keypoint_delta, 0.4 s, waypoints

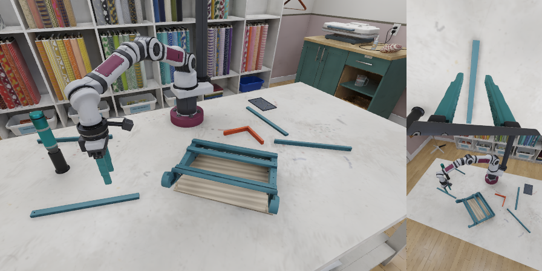R -271 445 458, 0 100 0, 22 0 -97, 40. Camera 564, 0 56 83, 100 0 0

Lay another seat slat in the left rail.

R500519500502500489497500509
